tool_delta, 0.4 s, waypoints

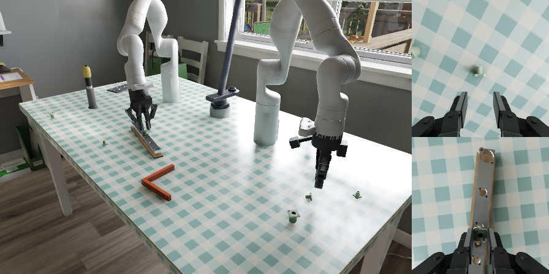R -247 501 1129, 14 95 -26, -83 -3 -56, 19. L 323 498 748, 0 100 0, 33 0 95, 35. Camera 1339, 0 44 90, 100 1 0

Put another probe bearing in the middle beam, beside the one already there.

R499499505500500500481 L513499512500494500490
